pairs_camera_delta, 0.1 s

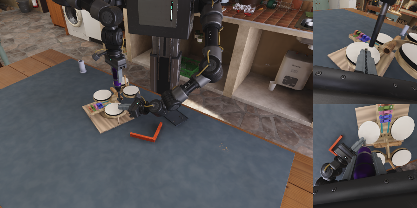R -187 -124 1048, -1 78 62, -66 -47 59, 35. L -186 15 1144, -92 -3 40, 34 -58 74, 2. Camera 823, 0 -78 -62

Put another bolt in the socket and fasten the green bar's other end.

R: position x=-3 y=+4 z=+0 grip=-10 | L: position x=+0 y=+0 z=+0 grip=-2
